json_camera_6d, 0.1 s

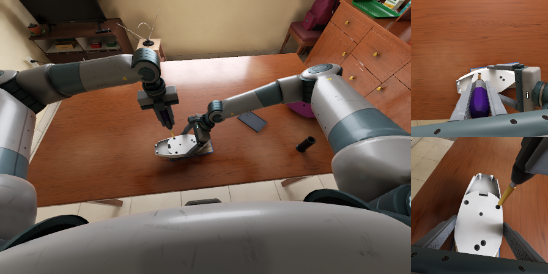R -102 37 744, -57 52 64, -23 -84 49, 111. L -160 -64 627, 1 51 86, 97 -21 11, 29. Base. Camera 698, 0 -50 -86
{"right": {"position": [-0.102, 0.037, 0.744], "rotation": [-0.791, -0.125, -0.599, -0.234, -0.842, 0.485], "gripper": 0.111}, "left": {"position": [-0.160, -0.064, 0.627], "rotation": [-0.235, -0.836, 0.496, 0.972, -0.205, 0.115], "gripper": 0.029}, "base": [0.000, 0.000, 0.000]}

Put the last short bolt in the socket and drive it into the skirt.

{"right": {"position": [-0.100, 0.041, 0.748], "rotation": [-0.799, -0.126, -0.588, -0.231, -0.838, 0.494], "gripper": 0.101}, "left": {"position": [-0.160, -0.065, 0.627], "rotation": [-0.235, -0.836, 0.496, 0.972, -0.205, 0.114], "gripper": 0.000}, "base": [0.000, 0.000, 0.000]}
